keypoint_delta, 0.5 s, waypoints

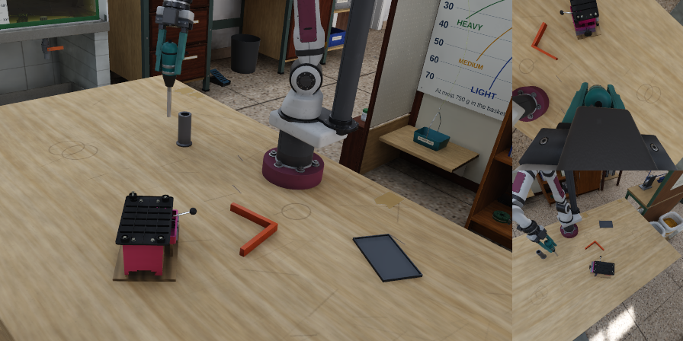R -175 403 1184, -7 93 -35, -98 0 21, 37. Camera 699, 5 49 87, 100 -9 0

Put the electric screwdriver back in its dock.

R516540671498500506516501495
